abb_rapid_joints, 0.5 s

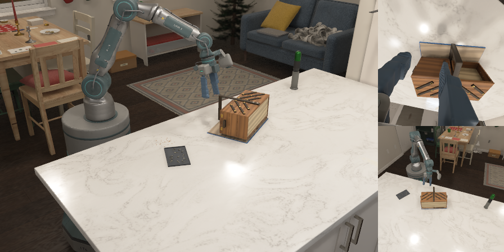R joints -19 21 99 -10 47 45, 597 156 935, 26 -5 -96, 35 94 4, 62. Torso joints 34. Base. Camera 1123 -1502 1674, -33 82 -47, 93 37 -1
MoveAbsJ [-18.5,20.7,98.7,-10.1,47.2,45.2], vmax, fine, tool0;
g_MoveTo 61.8;
Set_torso [34.2];
Set_base [0.0,0.0,0.0];

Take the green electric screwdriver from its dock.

MoveAbsJ [-27.0,22.9,91.0,-11.3,47.2,41.5], vmax, fine, tool0;
Set_base [0.0,0.1,0.0];
